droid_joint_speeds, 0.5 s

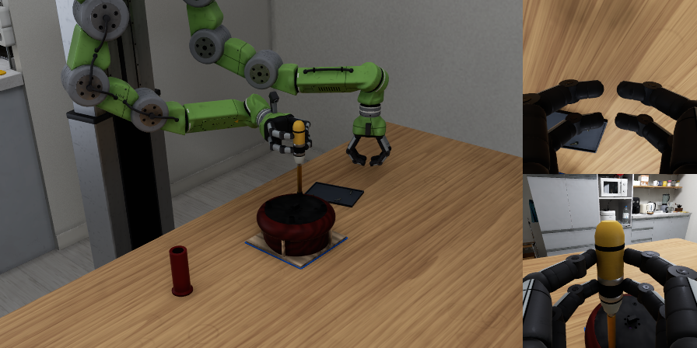R joints -57 -21 64 42 -56 -108 -140, 498 -8 240, 85 -53 1, -53 -85 0, 22, tips 19 -18 145, 18 20 146, -18 20 146, -18 -18 145. L joints 17 4 49 41 43 -115 -140, 543 316 52, 3 -8 -100, 95 32 0, 11, tips 18 14 130, 18 -14 130, -18 -13 130, -18 13 130. Torso joints 730. Base. Camera 1258 -1321 883, -50 75 -43, 84 54 -4

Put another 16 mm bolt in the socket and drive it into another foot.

[-0.01, -0.05, 0.07, 0.06, 0.00, -0.01, -0.07, 0.95, 0.000, 0.000, 0.000, 0.000, 0.002, 0.002, 0.000, 0.000, 0.000, 0.000, 0.000, 0.000, 0.00, -0.02, 0.01, 0.01, 0.00, -0.01, 0.00, 0.91, 0.000, 0.000, 0.000, 0.000, 0.000, 0.000, 0.000, 0.000, 0.000, 0.000, 0.000, 0.000, 0.000, 0.000, 0.000, 0.000]
